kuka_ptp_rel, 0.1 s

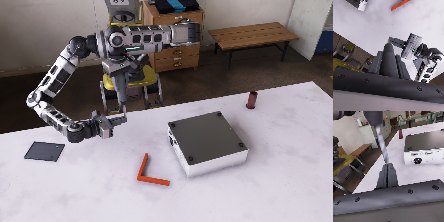R joints 36 47 -45 97 -45 76 -84, 362 -89 900, -34 93 -17, 94 34 0, 2. L joints 118 0 -87 81 -63 97 109, 360 -79 1070, -1 0 -100, 42 -91 0, 30. Torso joints 344. Base. Camera 1271 -139 1710, -74 19 -65, 25 97 0

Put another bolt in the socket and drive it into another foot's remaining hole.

R: PTP_REL {A1 0.08, A2 -0.03, A3 0.00, A4 0.01, A5 0.00, A6 -0.01, A7 0.10}
R: GRIP(0.0)
L: GRIP(0.0)
